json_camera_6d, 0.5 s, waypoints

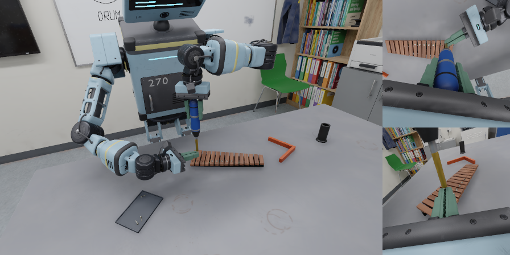R 16 109 822, 87 -16 46, 49 40 -78, 2. L 13 -44 738, 7 86 50, -96 -8 27, 34. Base. Camera 585, -7 -87 -49
{"right": {"position": [0.016, 0.109, 0.822], "rotation": [0.063, -0.902, -0.428, 0.486, 0.402, -0.776], "gripper": 0.002}, "left": {"position": [0.013, -0.044, 0.738], "rotation": [-0.276, 0.496, -0.823, -0.958, -0.079, 0.274], "gripper": 0.034}, "base": [0.000, 0.000, 0.000]}

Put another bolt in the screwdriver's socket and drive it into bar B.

{"right": {"position": [0.016, 0.108, 0.822], "rotation": [0.061, -0.902, -0.428, 0.486, 0.401, -0.776], "gripper": 0.000}, "left": {"position": [0.015, -0.045, 0.738], "rotation": [-0.277, 0.490, -0.827, -0.959, -0.082, 0.272], "gripper": 0.020}, "base": [0.000, 0.000, 0.000]}
